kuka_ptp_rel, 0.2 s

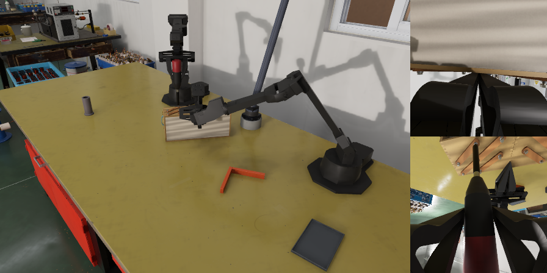R joints 52 -23 117 -1 37 0, 303 -166 268, 47 58 -67, -78 62 0, 36. L joints 50 40 74 77 72 -109, 271 -75 135, -58 -75 -31, 79 -61 -1, 0. Camera 1002 781 664, -58 -64 -50, -74 67 1

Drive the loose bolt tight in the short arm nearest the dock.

R: PTP_REL {A1 0.00, A2 0.01, A3 -0.01, A4 0.21, A5 0.01, A6 -0.09}
R: GRIP(25.8)
